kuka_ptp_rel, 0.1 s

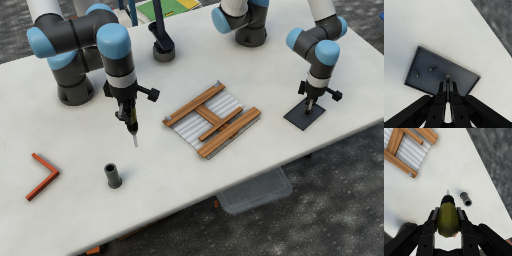R joints -2 -5 104 97 90 -56, 507 -301 276, -4 0 -100, 82 -58 -3, 33. L joints -8 18 118 137 90 -143, 579 355 46, 2 1 -100, 71 -71 1, 2. Camera 1210 -422 1073, -56 26 -78, 43 90 -1

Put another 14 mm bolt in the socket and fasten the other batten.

R: PTP_REL {A1 2.11, A2 2.87, A3 -3.67, A4 -3.21, A5 -0.71, A6 2.05}
R: GRIP(22.2)
L: PTP_REL {A1 2.06, A2 -1.41, A3 1.90, A4 2.60, A5 0.52, A6 -0.11}
L: GRIP(0.0)
